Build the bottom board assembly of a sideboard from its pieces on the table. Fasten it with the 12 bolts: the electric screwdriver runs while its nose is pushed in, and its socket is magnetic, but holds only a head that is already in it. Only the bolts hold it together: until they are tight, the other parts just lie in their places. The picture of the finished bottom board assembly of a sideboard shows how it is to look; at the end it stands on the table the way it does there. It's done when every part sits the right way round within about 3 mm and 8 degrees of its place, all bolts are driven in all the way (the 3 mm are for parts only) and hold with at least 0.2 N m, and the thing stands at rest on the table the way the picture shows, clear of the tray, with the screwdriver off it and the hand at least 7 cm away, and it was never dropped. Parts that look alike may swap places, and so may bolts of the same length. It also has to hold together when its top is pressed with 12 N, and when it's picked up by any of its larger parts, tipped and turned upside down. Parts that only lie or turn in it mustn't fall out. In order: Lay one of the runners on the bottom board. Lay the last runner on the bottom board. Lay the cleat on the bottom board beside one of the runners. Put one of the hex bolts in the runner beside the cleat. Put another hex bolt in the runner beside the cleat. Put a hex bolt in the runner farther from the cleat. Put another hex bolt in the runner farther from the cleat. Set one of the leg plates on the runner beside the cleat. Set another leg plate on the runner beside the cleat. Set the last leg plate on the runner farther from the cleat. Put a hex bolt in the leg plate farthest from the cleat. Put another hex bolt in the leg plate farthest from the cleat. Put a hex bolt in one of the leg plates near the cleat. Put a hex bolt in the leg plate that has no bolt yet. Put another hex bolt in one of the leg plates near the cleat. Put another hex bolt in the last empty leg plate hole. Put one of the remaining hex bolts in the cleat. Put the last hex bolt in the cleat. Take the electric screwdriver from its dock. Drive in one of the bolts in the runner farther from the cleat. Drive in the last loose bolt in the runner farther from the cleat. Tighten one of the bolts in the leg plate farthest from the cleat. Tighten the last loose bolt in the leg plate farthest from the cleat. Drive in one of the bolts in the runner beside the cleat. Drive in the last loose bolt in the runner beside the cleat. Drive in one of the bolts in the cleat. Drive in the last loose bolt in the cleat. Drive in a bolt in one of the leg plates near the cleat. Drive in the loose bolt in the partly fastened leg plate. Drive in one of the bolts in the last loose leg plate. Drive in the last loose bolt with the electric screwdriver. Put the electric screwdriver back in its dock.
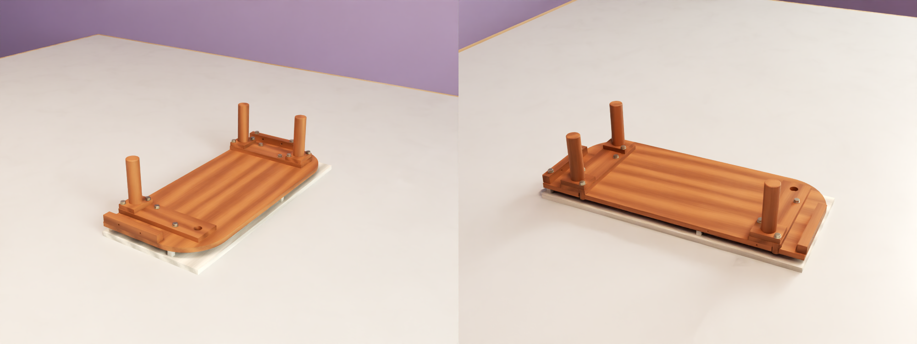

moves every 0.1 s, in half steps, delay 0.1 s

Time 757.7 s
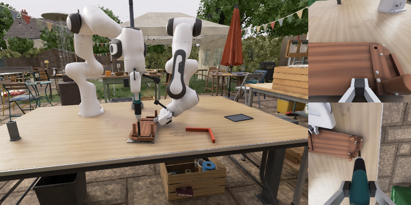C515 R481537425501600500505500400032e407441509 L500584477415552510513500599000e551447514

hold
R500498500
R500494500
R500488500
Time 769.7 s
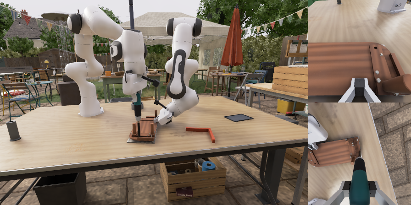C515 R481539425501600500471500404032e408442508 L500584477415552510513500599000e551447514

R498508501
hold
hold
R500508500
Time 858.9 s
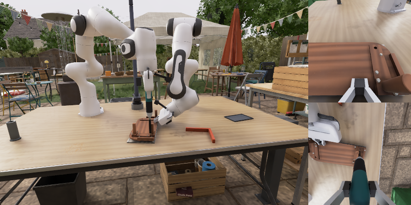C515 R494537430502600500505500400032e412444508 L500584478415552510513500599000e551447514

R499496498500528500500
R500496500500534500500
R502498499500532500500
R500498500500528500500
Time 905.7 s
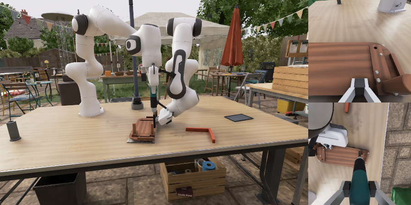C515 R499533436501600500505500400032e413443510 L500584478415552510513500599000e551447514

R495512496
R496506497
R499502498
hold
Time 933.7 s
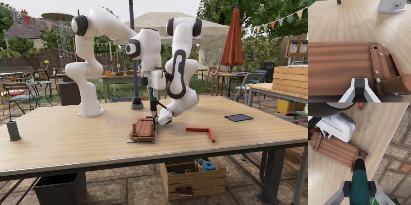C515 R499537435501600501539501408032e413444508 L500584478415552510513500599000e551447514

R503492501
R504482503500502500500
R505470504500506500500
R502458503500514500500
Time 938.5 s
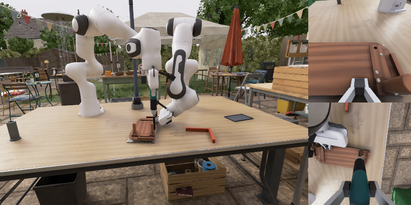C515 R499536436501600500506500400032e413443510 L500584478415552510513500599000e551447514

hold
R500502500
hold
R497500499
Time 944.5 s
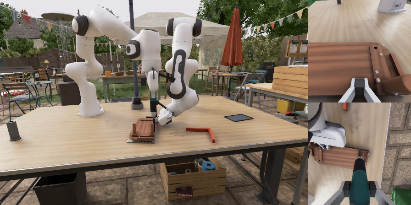C515 R499537435501600500506500400032e414444509 L500584478415552510513500599000e551447514

R500508500
hold
hold
R500510500
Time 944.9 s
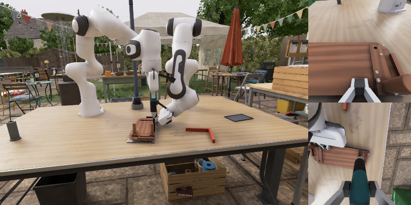C515 R499538435501600500506500400032e414444508 L500584478415552510513500599000e551447514

hold
hold
hold
hold
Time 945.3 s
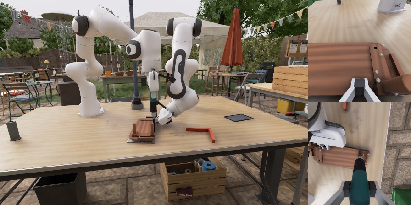C515 R499538435501600500506500400032e414445508 L500584478415552510513500599000e551447514

hold
hold
hold
hold
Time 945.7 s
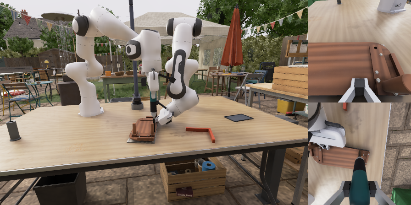C515 R499538435501600500506500400032e414445508 L500584478415552510513500599000e551447514

hold
R499510503
hold
hold
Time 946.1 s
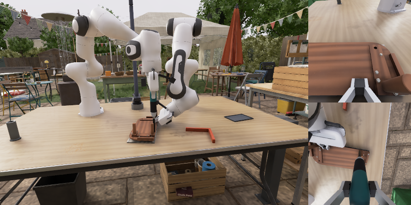C515 R499538435501600500506500400032e414445508 L500584478415552510513501599000e551447514

hold
R500510500
hold
hold
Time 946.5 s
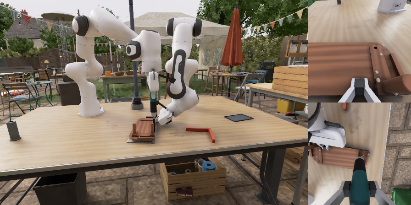C515 R499538435501600500506500400032e414445508 L500584478415552510513500599000e551447514

hold
hold
hold
R500510500
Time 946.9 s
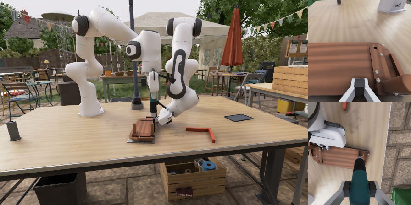C515 R499538435501600500506500400032e414445508 L500584478415552510513500599000e551447514

hold
hold
hold
R498510501
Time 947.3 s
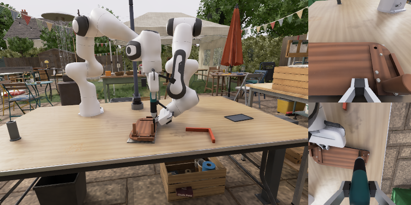C515 R499539435501600500506500400032e414445508 L500584478415552510513500599000e551447514

hold
hold
hold
hold
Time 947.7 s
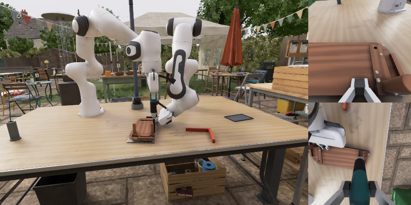C515 R499539435501600500506500400032e414445508 L500584478415552510513500599000e551447514

R501510502
hold
hold
hold
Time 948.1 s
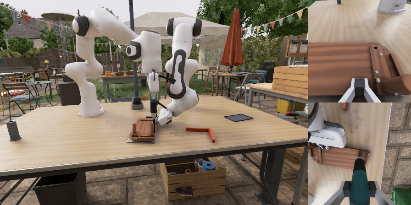C515 R499539435501600500506500400032e414445508 L500584478415552510513500599000e551447514

hold
hold
hold
hold
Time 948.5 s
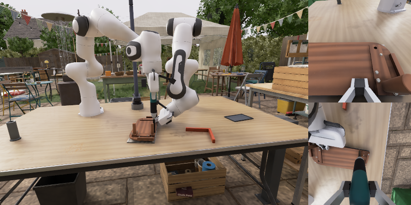C515 R499539435501600500506500400032e414445508 L500584478415552510513500599000e551447514

R498508501
hold
hold
R500510500
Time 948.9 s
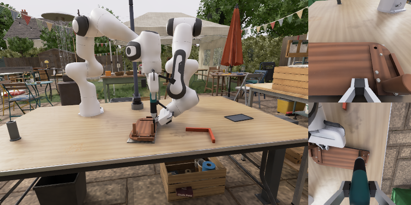C515 R499539435501600500506500400032e414445508 L500584478415552510513500599000e551447514

hold
hold
hold
R498508501
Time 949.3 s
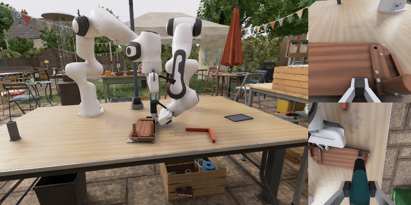C515 R499539435501600500506500400032e414445508 L500584478415552510513500599000e551447514

hold
hold
hold
hold
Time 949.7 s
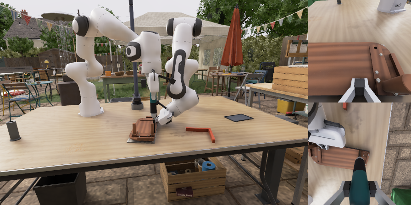C515 R499539435501600500507500400031e414445508 L500584478415552510513500599000e551447514

hold
hold
hold
hold
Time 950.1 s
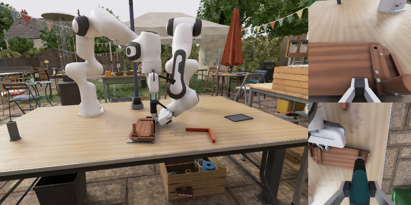C515 R499539435501600500506500400031e414445508 L500584478415552510513500599000e551447514

hold
hold
hold
hold
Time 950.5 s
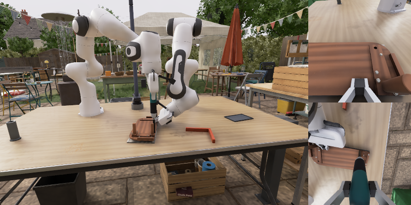C515 R499539435501600500506500400031e414445508 L500584478415552510513501599000e551447514

hold
hold
hold
hold
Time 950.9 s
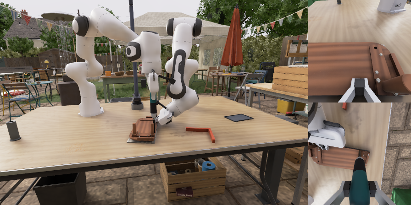C515 R499539435501600500506500400031e414445508 L500584478415552510513501599000e551447514

hold
hold
hold
hold
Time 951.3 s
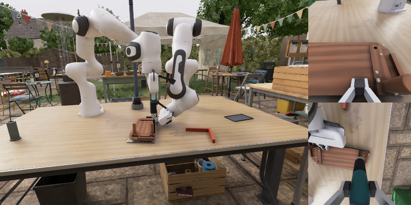C515 R499539435501600500506500400031e414445508 L500584478415552510513501599000e551447514

hold
hold
hold
hold
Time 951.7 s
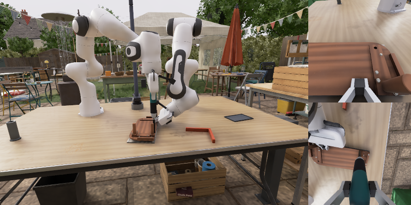C515 R499539435501600500506500400031e414445508 L500584478415552510513501599000e551447514

hold
hold
hold
hold
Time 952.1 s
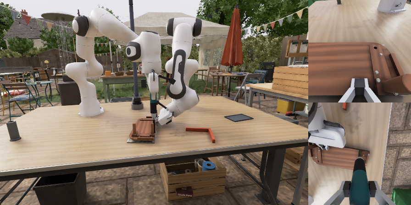C515 R499539435501600500506500400031e414445508 L500584478415552510513501599000e551447514

hold
hold
hold
hold
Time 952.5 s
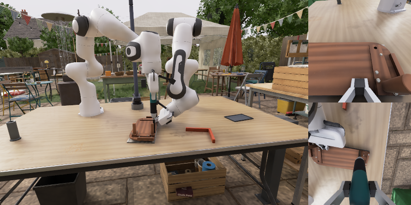C515 R499539435501600500506500400031e414445508 L500584478415552510513501599000e551447514

hold
hold
hold
hold
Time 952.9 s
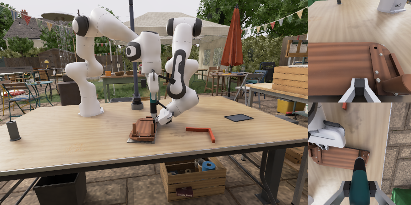C515 R499539435501600500506500400031e414445508 L500584478415552510513501599000e551447514

hold
hold
hold
hold
